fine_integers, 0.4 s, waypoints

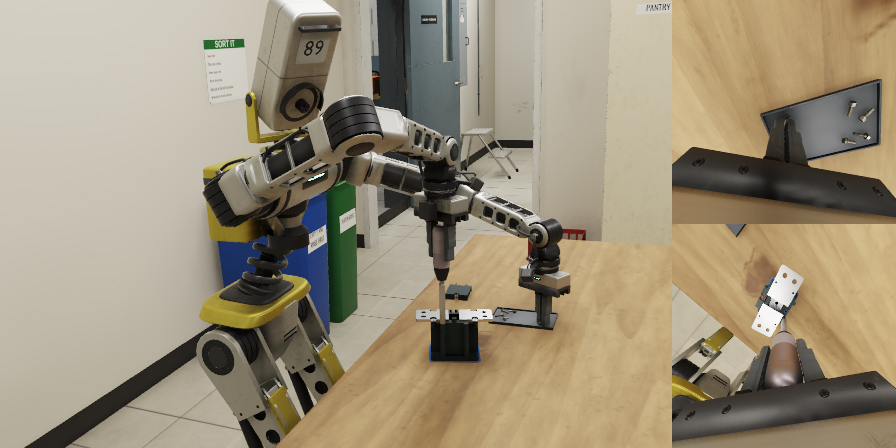R 376 23 239, 0 -1 -100, 87 -49 0, 35. L 542 273 15, 0 0 -100, -87 49 0, 3. Base. Camera 789 -1313 667, -42 87 -25, 90 42 -6
37645,2314,23864,27054,15858,-29,3483,54231,27254,1539,-15852,27110,8,282,0,0,0

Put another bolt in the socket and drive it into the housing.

37411,2486,26083,27073,15880,-10,2166,53131,26746,4220,-15951,27565,-252,0,0,-2,-4
